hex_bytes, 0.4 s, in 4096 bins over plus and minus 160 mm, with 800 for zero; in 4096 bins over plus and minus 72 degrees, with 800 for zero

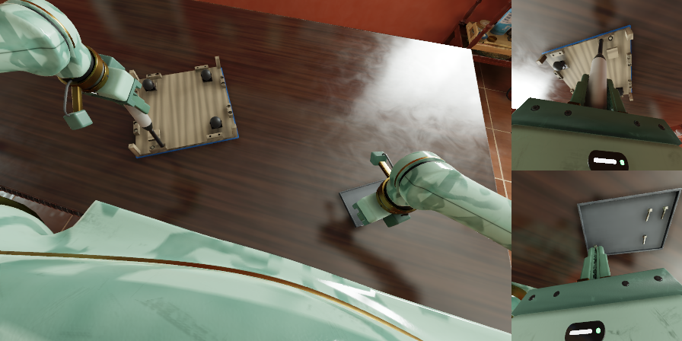R 263 527 137, 0 100 0, 93 0 38, 3. L -267 380 345, 9 95 31, -96 0 28, 30. Base. Camera 1321, 0 90 44, 100 0 0

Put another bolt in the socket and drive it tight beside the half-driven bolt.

800800800800800800F337FE80E803800800800FFF800800800
